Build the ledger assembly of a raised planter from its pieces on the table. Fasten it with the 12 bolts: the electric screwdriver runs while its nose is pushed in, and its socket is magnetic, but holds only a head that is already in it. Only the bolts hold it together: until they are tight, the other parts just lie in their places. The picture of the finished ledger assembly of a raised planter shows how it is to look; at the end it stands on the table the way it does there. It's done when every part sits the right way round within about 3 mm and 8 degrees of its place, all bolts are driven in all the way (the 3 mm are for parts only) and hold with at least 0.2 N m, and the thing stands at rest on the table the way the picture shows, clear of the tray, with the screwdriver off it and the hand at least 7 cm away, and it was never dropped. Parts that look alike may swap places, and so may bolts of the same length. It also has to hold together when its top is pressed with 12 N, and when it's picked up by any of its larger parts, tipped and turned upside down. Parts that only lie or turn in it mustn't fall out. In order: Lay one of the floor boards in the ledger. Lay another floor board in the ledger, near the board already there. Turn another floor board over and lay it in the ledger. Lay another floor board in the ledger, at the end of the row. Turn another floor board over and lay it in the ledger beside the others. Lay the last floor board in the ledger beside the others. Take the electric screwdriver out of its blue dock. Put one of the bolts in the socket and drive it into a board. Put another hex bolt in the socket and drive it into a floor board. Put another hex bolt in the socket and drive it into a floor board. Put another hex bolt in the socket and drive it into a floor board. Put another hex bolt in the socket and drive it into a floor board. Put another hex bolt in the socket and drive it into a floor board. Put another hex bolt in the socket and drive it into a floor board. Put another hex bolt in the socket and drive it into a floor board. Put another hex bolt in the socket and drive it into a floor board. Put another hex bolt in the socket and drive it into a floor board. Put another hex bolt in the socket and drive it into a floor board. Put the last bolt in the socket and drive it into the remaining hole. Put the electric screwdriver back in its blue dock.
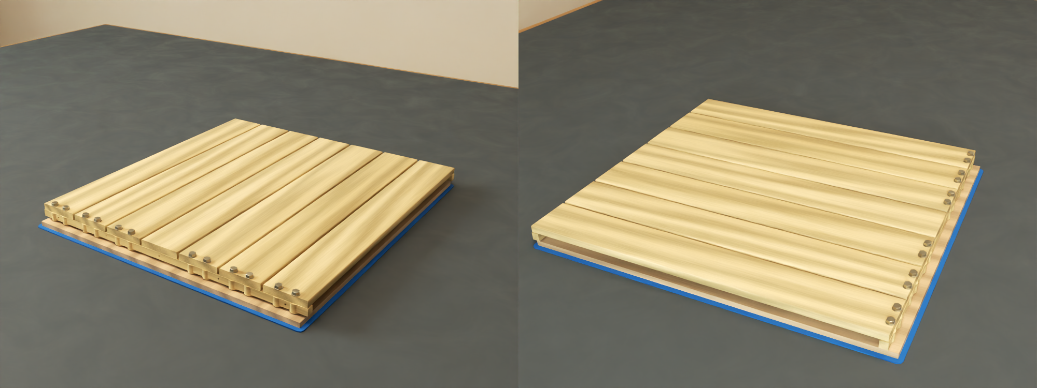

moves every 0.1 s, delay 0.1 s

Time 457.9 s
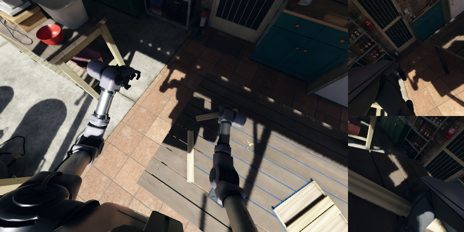C569 R579706333499600500495500600030t516515608i524577610m505544574r489540566l473537559e549639237 L442651359500600500451500413030t515484609i524423610m505456574r489460566l473462560e410638269 E520569

hold
R500501500
R500502500
R499504501
R499505501
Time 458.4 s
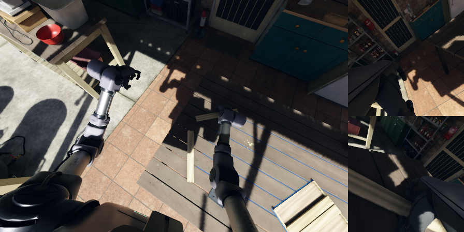C569 R579706333500600500495500600030t516515608i524577610m505544574r489540566l473537559e549639238 L442651359500600500451500413030t515484609i524423610m505456574r489460566l473462560e410638269 E520569

R498505500
R499505499
R499506499
R500500500
